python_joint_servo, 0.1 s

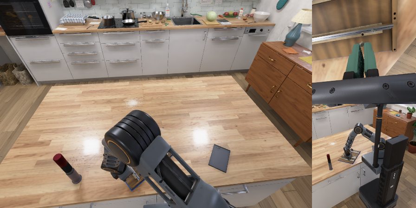R joints -50 49 109 -30 28 130, 357 283 58, 15 -19 -97, -80 -60 0, 6. Torso joints 555. Base. Camera 23 161 829, 73 -5 -68, -7 -100 0
arm.servo_j([-0.872, 0.850, 1.908, -0.528, 0.493, 2.272])
arm.gripper.move(0.006)
torso.move(0.555)
base.move(0.000, 0.000, 0.000)

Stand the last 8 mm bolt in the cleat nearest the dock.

arm.servo_j([-0.865, 0.903, 1.886, -0.563, 0.463, 2.303])
arm.gripper.move(0.000)
